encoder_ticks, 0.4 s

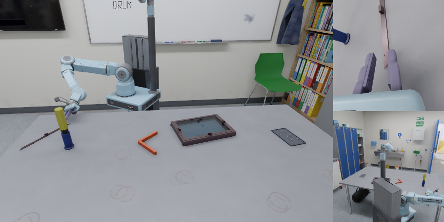R joints 66 78 68 132 23 -55 143, 584 -67 794, 88 19 -44, -2 -90 -44, 22. Torso joints 432. Base. Camera 1233 964 1414, -78 -40 -48, -45 89 0
2803,2937,2826,3547,2309,1425,3672,22,432,0,0,2048

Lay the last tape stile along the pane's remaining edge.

2795,2905,2824,3537,2323,1459,3652,28,432,0,0,2048
